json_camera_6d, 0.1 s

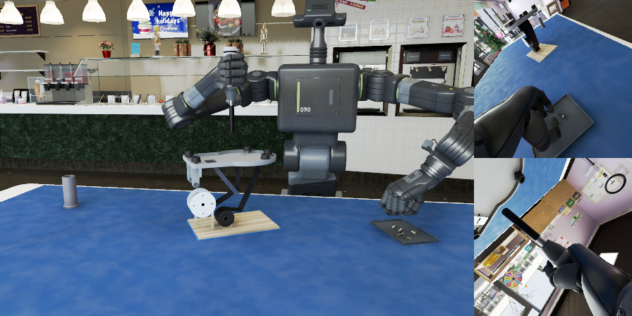R -56 -197 918, -64 21 -74, 77 23 -60, 0, tips 35 64 103, 20 36 72, 5 34 72, -9 30 68, -21 28 67. L 421 154 978, 2 94 33, 100 -1 -3, 3, tips 18 -34 106, 18 -60 108, 6 -43 74, -10 -40 66, -22 -39 59. Base. Camera 381, -1 -98 -20
{"right": {"position": [-0.056, -0.197, 0.918], "rotation": [-0.039, 0.951, 0.308, 0.767, 0.226, -0.600], "gripper": 0.000, "thumb": [0.035, 0.064, 0.103], "index": [0.020, 0.036, 0.072], "middle": [0.005, 0.034, 0.072], "ring": [-0.009, 0.030, 0.068], "little": [-0.021, 0.028, 0.067]}, "left": {"position": [0.421, 0.154, 0.978], "rotation": [0.021, -0.334, 0.942, 1.000, -0.008, -0.025], "gripper": 0.003, "thumb": [0.018, -0.034, 0.106], "index": [0.018, -0.060, 0.108], "middle": [0.006, -0.043, 0.074], "ring": [-0.010, -0.040, 0.066], "little": [-0.022, -0.039, 0.059]}, "base": [0.000, 0.000, 0.000]}

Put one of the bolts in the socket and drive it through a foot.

{"right": {"position": [-0.057, -0.197, 0.918], "rotation": [-0.035, 0.949, 0.312, 0.768, 0.225, -0.599], "gripper": 0.000, "thumb": [0.033, 0.074, 0.096], "index": [0.021, 0.044, 0.053], "middle": [0.005, 0.042, 0.056], "ring": [-0.011, 0.042, 0.047], "little": [-0.023, 0.040, 0.044]}, "left": {"position": [0.410, 0.163, 0.979], "rotation": [0.326, -0.319, 0.890, 0.944, 0.051, -0.327], "gripper": 0.003, "thumb": [0.017, -0.033, 0.105], "index": [0.018, -0.060, 0.108], "middle": [0.006, -0.044, 0.074], "ring": [-0.010, -0.040, 0.066], "little": [-0.022, -0.039, 0.059]}, "base": [0.000, 0.000, 0.000]}
